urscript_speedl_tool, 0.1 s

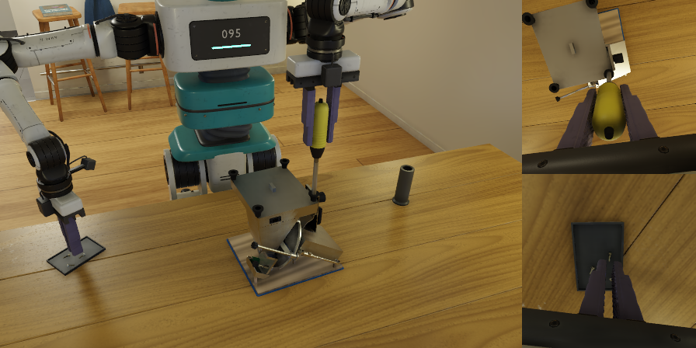R -443 712 798, 0 100 0, 70 0 -71, 10. L 117 410 793, 1 100 0, 95 0 31, 34. Base. Camera 753, 0 53 85, 100 0 0

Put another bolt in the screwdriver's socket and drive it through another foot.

speedl(in_tool([0.000, 0.000, 0.000, 0.00, 0.00, 0.00]), a=5) # right
rq_move(235) # right
speedl(in_tool([0.000, 0.000, -0.020, 0.00, 0.00, 0.00]), a=5) # left
rq_move(208) # left
set_base([0.000, 0.000, 0.00])
